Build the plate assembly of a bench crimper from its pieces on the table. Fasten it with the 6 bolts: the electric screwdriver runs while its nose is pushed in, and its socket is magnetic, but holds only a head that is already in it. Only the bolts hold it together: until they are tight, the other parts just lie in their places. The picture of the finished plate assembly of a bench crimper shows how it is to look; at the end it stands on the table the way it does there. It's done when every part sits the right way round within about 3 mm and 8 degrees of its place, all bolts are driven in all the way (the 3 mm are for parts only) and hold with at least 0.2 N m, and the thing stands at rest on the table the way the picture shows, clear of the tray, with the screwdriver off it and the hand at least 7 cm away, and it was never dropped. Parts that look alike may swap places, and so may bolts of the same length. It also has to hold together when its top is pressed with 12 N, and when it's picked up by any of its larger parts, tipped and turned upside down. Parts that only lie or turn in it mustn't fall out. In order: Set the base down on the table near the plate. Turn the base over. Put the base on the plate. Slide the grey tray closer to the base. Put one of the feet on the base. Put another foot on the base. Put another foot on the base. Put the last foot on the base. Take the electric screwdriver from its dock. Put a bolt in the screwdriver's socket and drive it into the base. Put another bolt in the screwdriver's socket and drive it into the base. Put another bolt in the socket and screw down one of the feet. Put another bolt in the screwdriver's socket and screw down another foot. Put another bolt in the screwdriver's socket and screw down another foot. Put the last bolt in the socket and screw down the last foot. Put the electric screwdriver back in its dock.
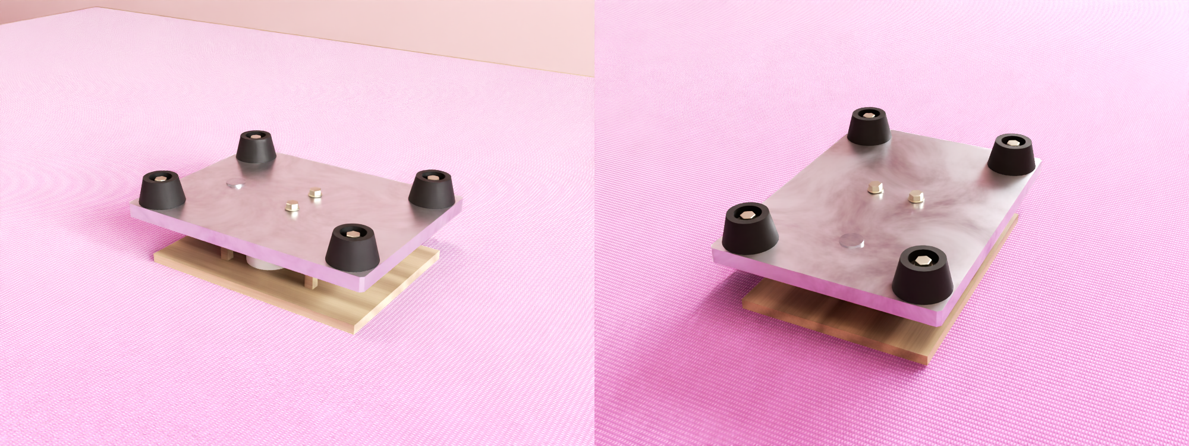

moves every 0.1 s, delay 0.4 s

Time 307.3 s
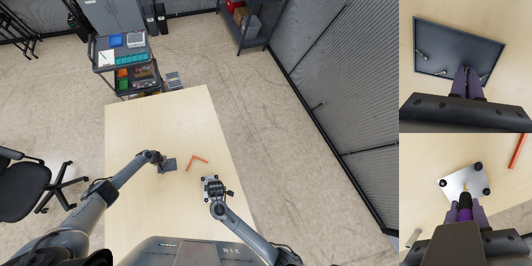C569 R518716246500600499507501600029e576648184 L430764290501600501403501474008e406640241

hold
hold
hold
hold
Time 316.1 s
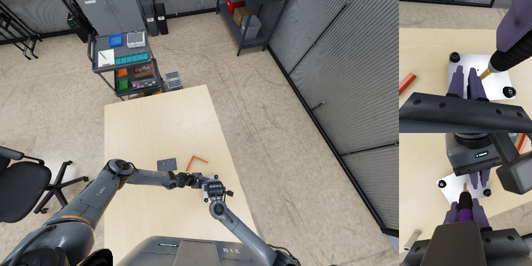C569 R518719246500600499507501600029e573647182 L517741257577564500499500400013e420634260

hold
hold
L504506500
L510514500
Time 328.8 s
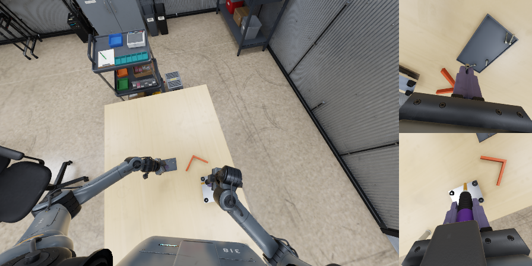C569 R513685254472596493506509599029e572649190 L444741279530595506455508589003e382628232

R487498497 L516498485523538494500
R487497496 L516497484524537495500e496496502
R488498496 L516496485526537495500
R488498496 L515496485527536495500
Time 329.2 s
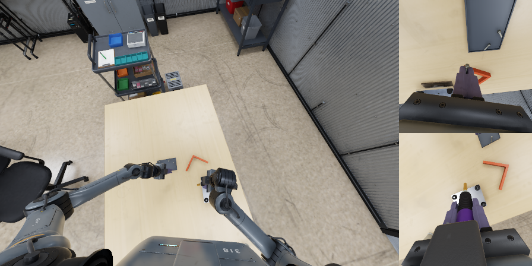C569 R507685252471596493506509599029e571650190 L451740273545589509515482597003e378625231

R487498495 L515497483528534495500
R487499496 L515497484530533495500
R487499497 L516497485531532496500
R487498496e498500509 L515497486532531496500
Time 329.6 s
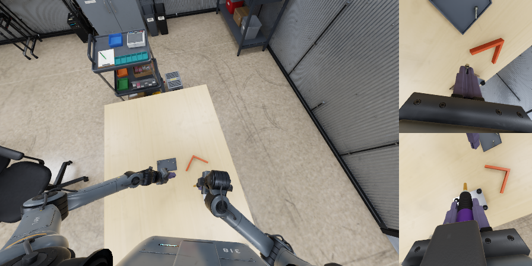C569 R501684251471596493506509599029e570650192 L458738266558581512560448561003e377623232

R487499496 L516497486533530496500
R489502497 L516498485535528497500
R491504497 L515498484536526497500
R494506498 L515497484537525497500
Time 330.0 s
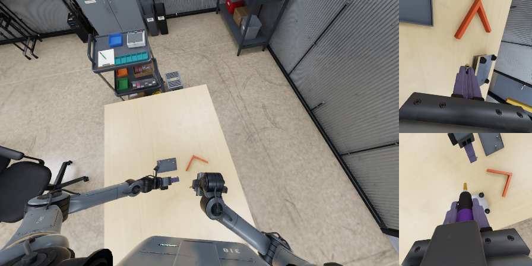C569 R495684249471596493506509599029e568650194 L466736259570570515571430497003e377624231

R497506499 L515497486538524497500
R499506500 L515497485538522498500
R500505500 L513498486534518498500
R500504500 L510498489527514498500
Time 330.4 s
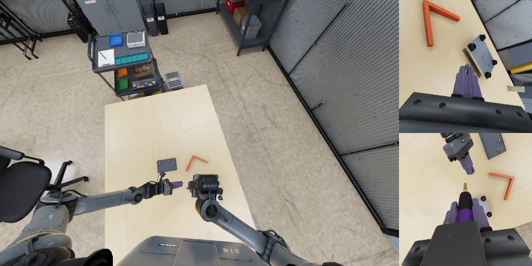C569 R491685247471596493506509599029e566651196 L473735252580557518554446435003e381627231

L506499494518509499500
L502500498
hold
L500500500
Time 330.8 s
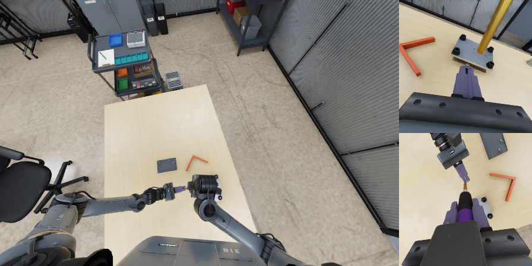C569 R490688247471596493506509599029e564651193 L479734245587544520527490404003e386631231

hold
hold
hold
hold
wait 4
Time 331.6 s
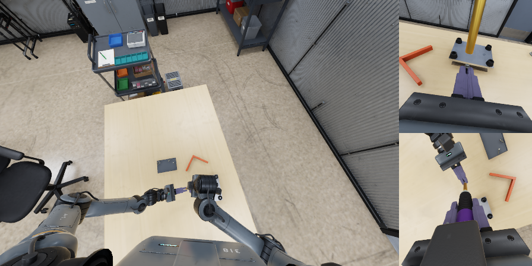C569 R490688247471596493506509599029e563650192 L480734244589542520522500402003e388633230

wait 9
R500500500
R500506499
R500513498
R499514498
R499511499
R499508500 L500499500
R498507499
R497507498
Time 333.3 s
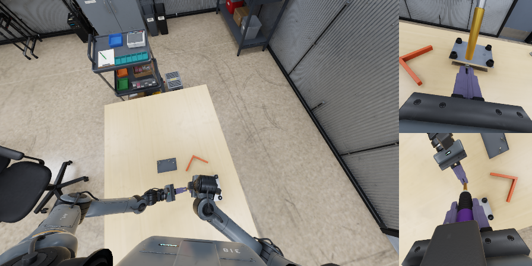C569 R490692246471595493506509599029e561650189 L480734244589542520522500402003e388633230

R498507498 L502498501
R498506498
R498505498
R500502500
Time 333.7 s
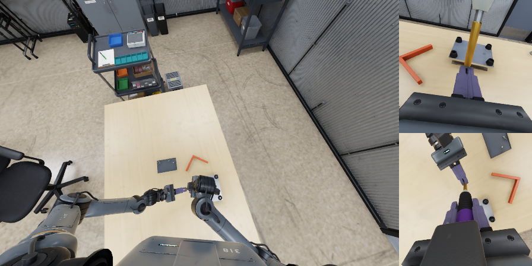C569 R489696246471595493506509599029e556649184 L479734244588543520522500402003e387633230

hold
R500499500
R500497499
R501498500
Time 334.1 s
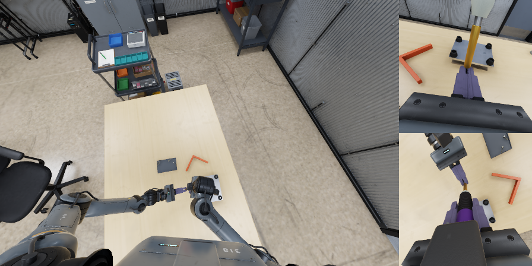C569 R489697246471596493506509599029e554649182 L479734244588543520522500402003e387633230

R500500500500500500500
hold
hold
hold
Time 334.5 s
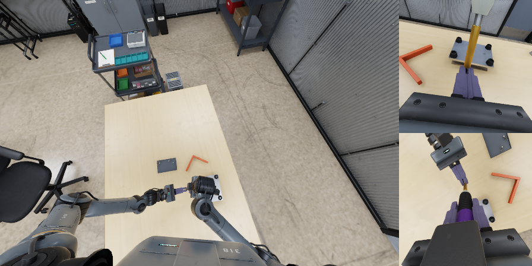C569 R489696246472596493506509599030e556649184 L480734244588542520522500402003e387633230

hold
hold
hold
hold
hold
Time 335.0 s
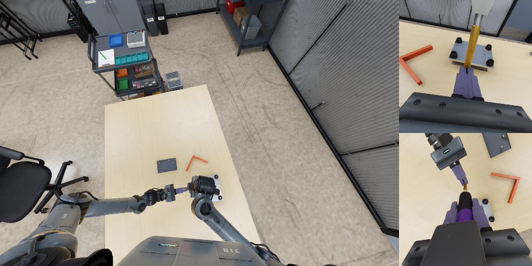C569 R489696246472596493506509599030e556649184 L480734244588542520522500402002e387633230

hold
hold
hold
hold
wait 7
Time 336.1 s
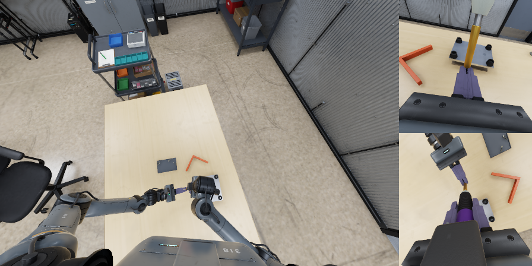C569 R489696246472596493506509599030e556649184 L480734244588542520522500402002e387633230

hold
hold
hold
hold
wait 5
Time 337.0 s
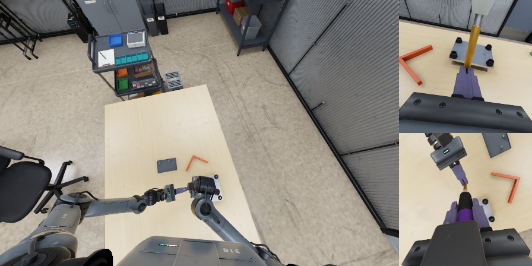C569 R489696246472596493506509599030e556649184 L480734244588542520522500402002e387633230

hold
hold
hold
hold
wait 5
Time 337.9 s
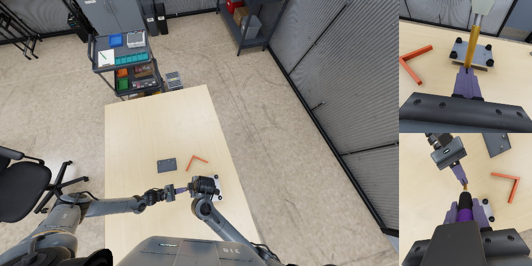C569 R489696246472596493506509599030e556649184 L480734244588542520522500402002e387633230

hold
L500499500500500499516
hold
hold
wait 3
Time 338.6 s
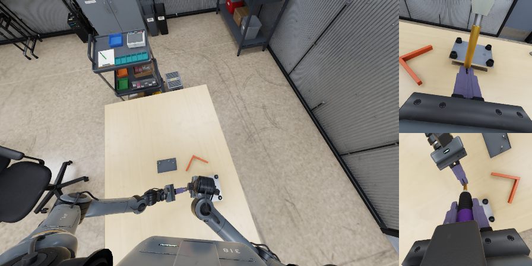C569 R489696246472596493506509599030e556649184 L480734244589542520522500402002e388633230

R500499500 L499501500
hold
hold
hold
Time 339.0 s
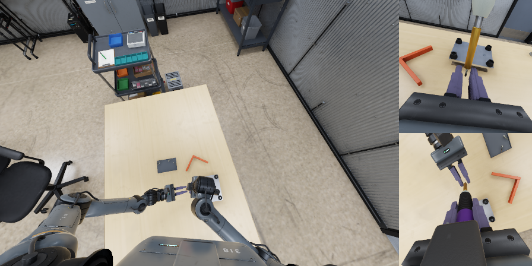C569 R489697246472596493506509599030e556649184 L480733244589541520522500402018e388633230

hold
hold
hold
hold
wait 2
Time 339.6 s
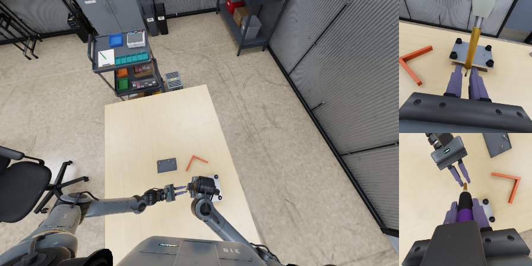C569 R489697246472596493506509599030e556649184 L480734244589541520522500402018e388633230

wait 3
R503500500500500499500 L492496499
R507501500500500498500 L481492497499499501491
R510502501501500498500 L478494504489494504500
R513502500501500497500 L482500515474487507500
R517504501501500496500 L487505524464480509500
R519504503501500495500 L490508528461475510500
R519504501501500495500 L490511528462472512500e497492514
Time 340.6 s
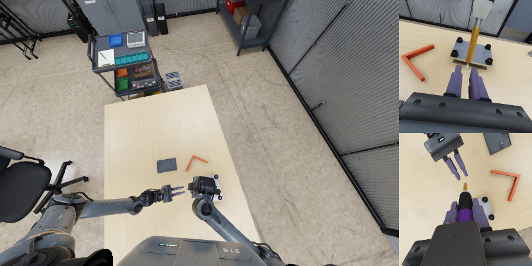C569 R492697246474596494506508599030e558649185 L474732244588543520524497403018e384630230

R520505501501500495500 L490512528464469513500
R520505500501500494500 L491510529466466513500
R520504499501500494500 L490509528468464513500
R521503501501500495500e520498511 L490509529471462514500
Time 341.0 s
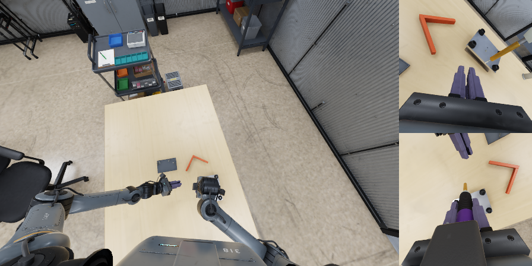C569 R499699246480598495506506600030e565650187 L469734255574565517555456429009e378624233

R520503500501500495500 L489508528474460515500
R519503501501500495500 L489508528478459515500
R519503501501500495500 L490508528481458516500
R516503501500500496500 L490507528484456517500
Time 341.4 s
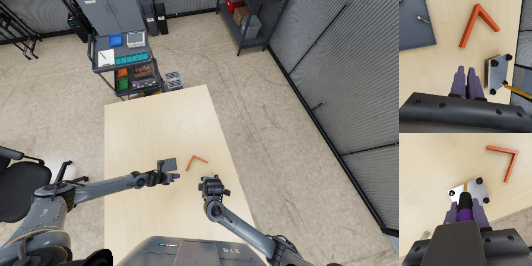C569 R508701246489599497507504600030e575649191 L464739267551585512586449494009e380623238

R513502501500500497500 L489506528487456518500
R510501500501500497500 L490506523490462515500
R508501500 L493505518494470512500
R505500500500500499500 L496504510497482508500
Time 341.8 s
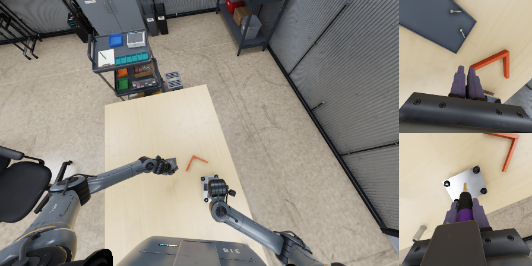C569 R516703247496600499507501600030e583648195 L458743280524597505576478561009e388628244

hold
L499500500500499501500
hold
hold
